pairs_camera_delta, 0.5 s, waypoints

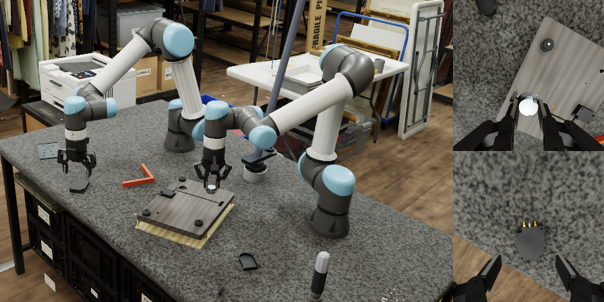R -572 80 1882, -10 89 44, 99 15 -8, 82. L -52 112 1722, -7 89 45, -99 -3 -9, 29. Camera 1032, 9 -89 -44

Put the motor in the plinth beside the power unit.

R: position x=+0 y=+0 z=+0 rotation rx=+0.0 ry=-0.1 rz=-0.1 | L: position x=-78 y=-28 z=+83 rotation rx=-0.2 ry=+6.8 rz=+3.9 grip=-29
